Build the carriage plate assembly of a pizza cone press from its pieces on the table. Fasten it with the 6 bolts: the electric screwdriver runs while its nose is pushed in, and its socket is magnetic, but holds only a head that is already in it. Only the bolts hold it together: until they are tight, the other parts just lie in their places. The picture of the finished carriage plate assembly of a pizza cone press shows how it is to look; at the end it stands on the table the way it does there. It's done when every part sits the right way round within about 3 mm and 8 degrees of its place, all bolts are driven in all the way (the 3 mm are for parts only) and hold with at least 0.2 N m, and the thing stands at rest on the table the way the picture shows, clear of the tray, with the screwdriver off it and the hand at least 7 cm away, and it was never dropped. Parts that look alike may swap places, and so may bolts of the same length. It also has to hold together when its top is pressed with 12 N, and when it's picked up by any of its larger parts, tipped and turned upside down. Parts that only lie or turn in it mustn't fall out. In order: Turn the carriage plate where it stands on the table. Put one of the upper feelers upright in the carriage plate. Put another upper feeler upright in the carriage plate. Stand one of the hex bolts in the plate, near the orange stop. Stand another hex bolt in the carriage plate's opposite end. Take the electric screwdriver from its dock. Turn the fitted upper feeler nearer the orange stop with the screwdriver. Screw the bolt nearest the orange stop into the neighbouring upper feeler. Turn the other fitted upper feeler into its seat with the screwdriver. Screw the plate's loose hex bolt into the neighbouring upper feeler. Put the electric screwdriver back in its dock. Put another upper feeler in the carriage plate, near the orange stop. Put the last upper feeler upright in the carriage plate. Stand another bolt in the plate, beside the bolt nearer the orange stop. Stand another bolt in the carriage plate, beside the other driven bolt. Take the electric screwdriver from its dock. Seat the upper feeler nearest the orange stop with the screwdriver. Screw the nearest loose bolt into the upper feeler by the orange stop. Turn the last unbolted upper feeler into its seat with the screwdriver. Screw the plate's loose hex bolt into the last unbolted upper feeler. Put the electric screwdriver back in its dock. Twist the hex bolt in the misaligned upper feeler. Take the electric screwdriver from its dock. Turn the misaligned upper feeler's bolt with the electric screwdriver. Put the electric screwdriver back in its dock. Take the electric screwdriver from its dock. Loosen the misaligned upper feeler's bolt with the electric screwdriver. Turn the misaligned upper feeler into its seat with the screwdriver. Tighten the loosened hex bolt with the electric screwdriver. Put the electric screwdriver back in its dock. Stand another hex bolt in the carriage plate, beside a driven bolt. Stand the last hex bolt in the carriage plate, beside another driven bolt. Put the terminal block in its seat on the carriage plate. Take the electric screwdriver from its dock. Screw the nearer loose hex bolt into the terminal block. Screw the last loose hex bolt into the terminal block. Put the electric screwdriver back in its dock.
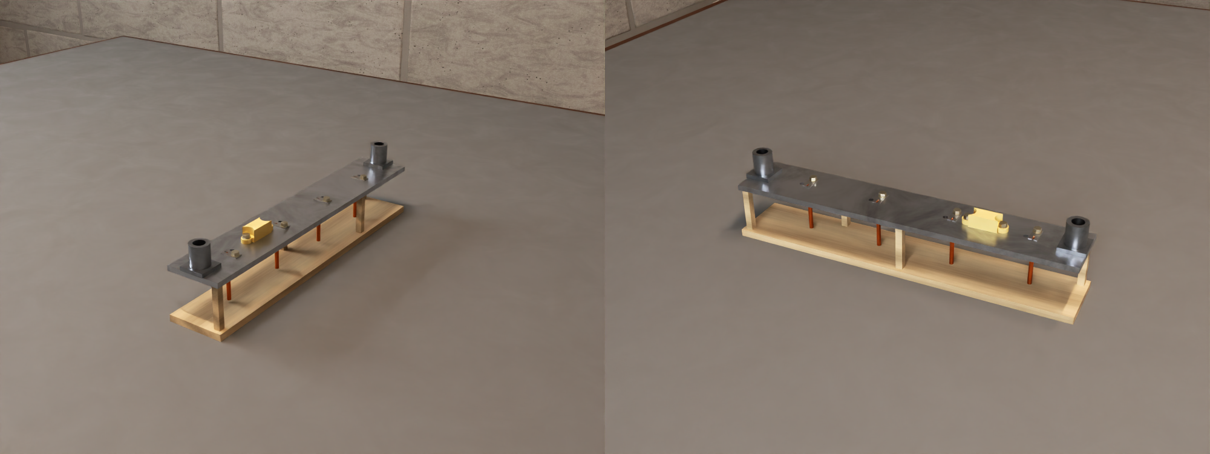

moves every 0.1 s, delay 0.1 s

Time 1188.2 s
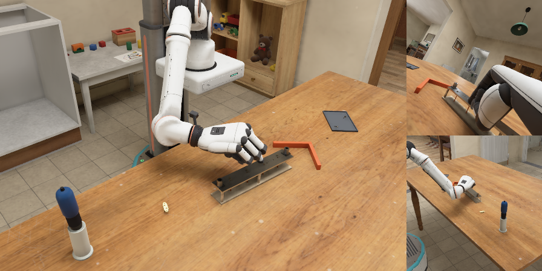C534 R544664464569572495567433470000t529563614i525563675m509562606r486557594l468555585e485575550

hold
Ri499505502
Ri499506502
Ri499507502
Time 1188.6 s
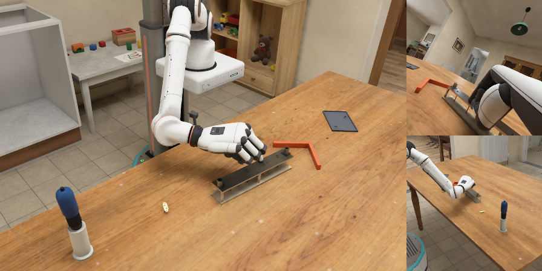C534 R544664464569572495567433470000t529563614i525564676m509562606r486557594l468555585e485575550

hold
Ri499507502
hold
hold
